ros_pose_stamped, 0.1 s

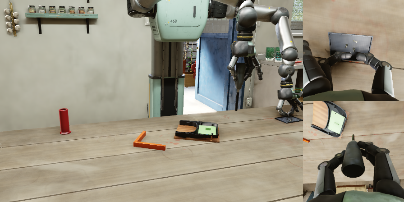R 569 84 1030, -2 0 -100, 0 100 0, 27, tips 0 -23 144, 23 18 146, 0 22 146, -23 78 145. L 437 480 785, 18 2 -98, 9 -100 0, 9, tips 0 15 129, 23 -103 129, 0 -12 130, -23 -103 129. Base. Camera 1482 -562 1211, -93 27 -26, 28 96 0
right_pose: {position: {x: 0.5687, y: 0.0844, z: 1.0300}, orientation: {x: 0.001, y: -1.000, z: -0.002, w: 0.011}}
right_gripper: {position: 0.0267}
right_thumb: {thumb_x: 0.0000, thumb_y: -0.0229, thumb_z: 0.1443}
right_index: {index_x: 0.0230, index_y: 0.0182, index_z: 0.1461}
right_middle: {middle_x: 0.0000, middle_y: 0.0215, middle_z: 0.1464}
right_ring: {ring_x: -0.0230, ring_y: 0.0780, ring_z: 0.1448}
left_pose: {position: {x: 0.4370, y: 0.4800, z: 0.7854}, orientation: {x: -0.995, y: -0.045, z: -0.089, w: 0.005}}
left_gripper: {position: 0.0091}
left_thumb: {thumb_x: 0.0000, thumb_y: 0.0146, thumb_z: 0.1287}
left_index: {index_x: 0.0230, index_y: -0.1027, index_z: 0.1289}
left_middle: {middle_x: 0.0000, middle_y: -0.0123, middle_z: 0.1305}
left_ring: {ring_x: -0.0230, ring_y: -0.1026, ring_z: 0.1291}
base: {forward: 0.0000, left: 0.0000, turn_left: 0.000}

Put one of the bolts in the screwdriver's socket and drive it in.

right_pose: {position: {x: 0.5683, y: 0.0843, z: 1.0313}, orientation: {x: 0.001, y: -1.000, z: -0.002, w: 0.011}}
right_gripper: {position: 0.0120}
right_thumb: {thumb_x: 0.0000, thumb_y: 0.0045, thumb_z: 0.1330}
right_index: {index_x: 0.0230, index_y: -0.0055, index_z: 0.1353}
right_middle: {middle_x: 0.0000, middle_y: -0.0029, middle_z: 0.1364}
right_ring: {ring_x: -0.0230, ring_y: 0.0778, ring_z: 0.1448}
left_pose: {position: {x: 0.4374, y: 0.4803, z: 0.7791}, orientation: {x: -0.995, y: -0.047, z: -0.087, w: 0.004}}
left_gripper: {position: 0.0092}
left_thumb: {thumb_x: 0.0000, thumb_y: 0.0144, thumb_z: 0.1287}
left_index: {index_x: 0.0230, index_y: -0.1026, index_z: 0.1287}
left_middle: {middle_x: 0.0000, middle_y: -0.0125, middle_z: 0.1306}
left_ring: {ring_x: -0.0230, ring_y: -0.1031, ring_z: 0.1294}
base: {forward: 0.0000, left: -0.0002, turn_left: 0.000}
